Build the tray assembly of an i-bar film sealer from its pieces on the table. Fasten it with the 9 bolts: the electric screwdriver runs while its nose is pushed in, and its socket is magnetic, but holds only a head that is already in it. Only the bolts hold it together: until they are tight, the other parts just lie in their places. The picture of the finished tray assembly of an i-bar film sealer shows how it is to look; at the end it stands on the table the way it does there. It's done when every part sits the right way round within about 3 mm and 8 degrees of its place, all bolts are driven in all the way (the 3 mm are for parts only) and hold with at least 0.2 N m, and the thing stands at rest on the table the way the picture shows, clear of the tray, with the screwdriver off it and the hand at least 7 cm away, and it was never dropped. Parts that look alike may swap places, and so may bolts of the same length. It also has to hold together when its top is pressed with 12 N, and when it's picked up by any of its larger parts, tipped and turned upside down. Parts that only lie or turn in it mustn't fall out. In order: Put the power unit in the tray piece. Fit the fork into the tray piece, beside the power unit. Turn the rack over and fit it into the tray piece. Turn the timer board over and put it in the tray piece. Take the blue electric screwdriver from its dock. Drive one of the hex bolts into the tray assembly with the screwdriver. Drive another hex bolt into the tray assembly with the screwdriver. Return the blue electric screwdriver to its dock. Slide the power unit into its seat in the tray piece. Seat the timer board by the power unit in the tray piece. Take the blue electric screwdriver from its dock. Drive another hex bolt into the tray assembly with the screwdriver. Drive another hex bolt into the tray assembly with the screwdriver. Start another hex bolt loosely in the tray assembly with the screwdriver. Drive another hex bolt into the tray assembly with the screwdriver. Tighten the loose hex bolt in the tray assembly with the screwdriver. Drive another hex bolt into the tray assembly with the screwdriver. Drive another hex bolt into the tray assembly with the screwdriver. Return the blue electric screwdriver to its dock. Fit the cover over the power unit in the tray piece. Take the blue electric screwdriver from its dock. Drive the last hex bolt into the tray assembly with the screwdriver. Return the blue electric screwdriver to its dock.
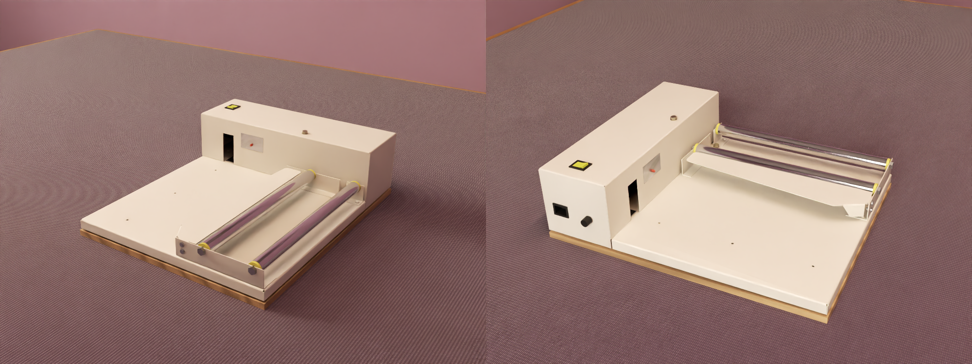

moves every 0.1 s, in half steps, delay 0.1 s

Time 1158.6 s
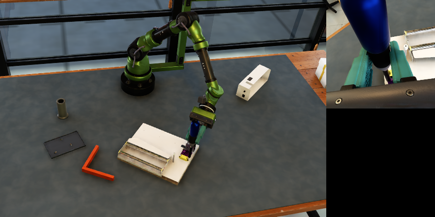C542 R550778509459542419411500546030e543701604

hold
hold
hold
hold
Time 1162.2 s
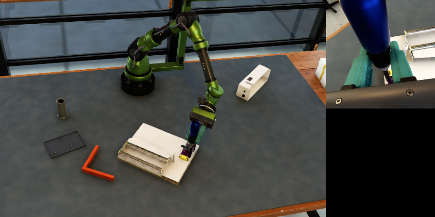C542 R550778509459542419411500546030e543701604

hold
hold
hold
hold
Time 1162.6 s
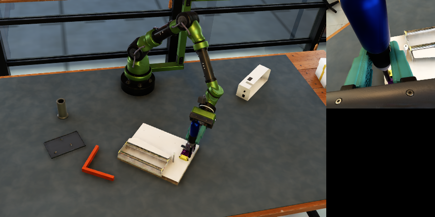C542 R550778509459542419411500546030e543701604

hold
hold
hold
hold
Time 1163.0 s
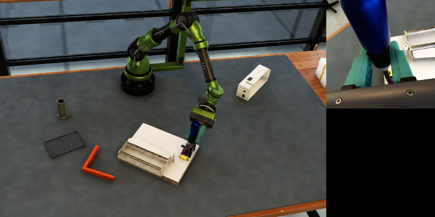C542 R550778509459542419411500546030e543701604

hold
hold
hold
hold
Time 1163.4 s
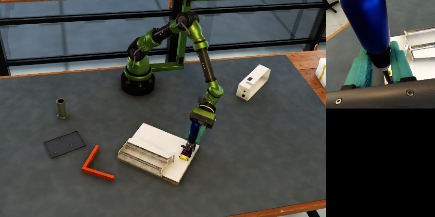C542 R550778509459542419411500546030e543701604

hold
hold
hold
hold
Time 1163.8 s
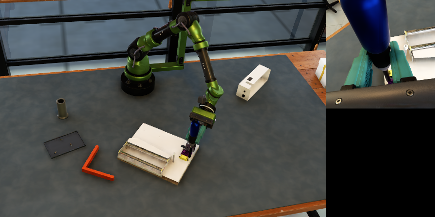C542 R550778509459542419411500546030e543701604

hold
hold
hold
hold
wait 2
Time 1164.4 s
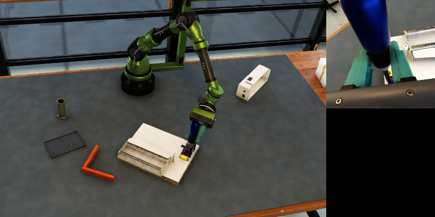C542 R550778509459542419411500546030e543701604

hold
hold
hold
hold
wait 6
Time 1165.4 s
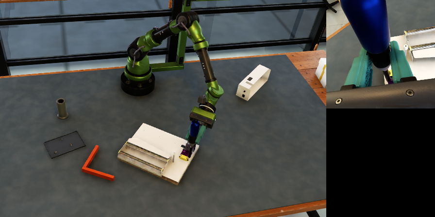C542 R550778509459542419411500546030e543701604

hold
hold
hold
hold
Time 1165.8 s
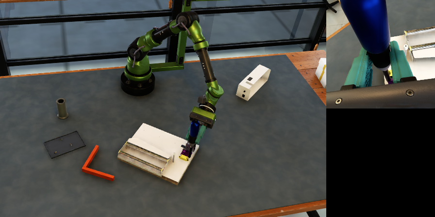C542 R550778509459542419411500546030e543701604

hold
hold
hold
hold
